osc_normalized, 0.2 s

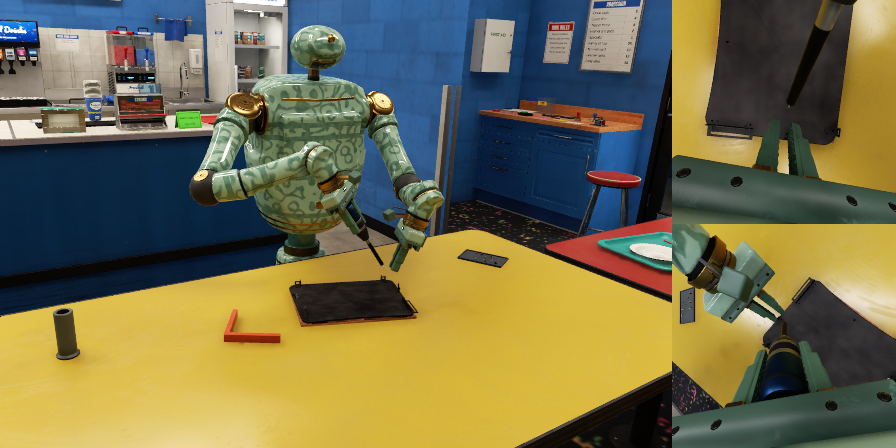R 456 -77 221, 23 50 -84, 58 -76 -30, 36. L 500 23 102, -16 -31 -94, -91 42 2, 12. Base. Camera 1610 -864 661, -81 50 -30, 52 85 3

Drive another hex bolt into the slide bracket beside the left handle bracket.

[0.000, 0.000, 0.000, 0.000, 0.000, 0.000, 1.00, 0.000, 0.000, 0.000, 0.000, 0.000, 0.000, 0.79, 0.000, 0.000, 0.000]
